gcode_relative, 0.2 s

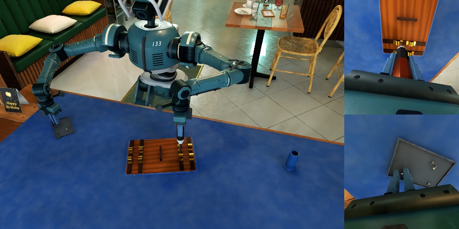R 448 -415 784, -3 1 -100, 15 99 0, 12. L 467 287 925, 0 -1 -100, -98 -22 0, 30. Base. Camera 1201 518 1663, -72 -26 -64, -32 95 -3

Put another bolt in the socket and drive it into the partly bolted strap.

T1 G91 G1 X-0.3 Y0.2 Z-3.6
T2 G91 G1 X0.0 Y0.0 Z0.0 A0.0 B0.0 C0.0 S0.0
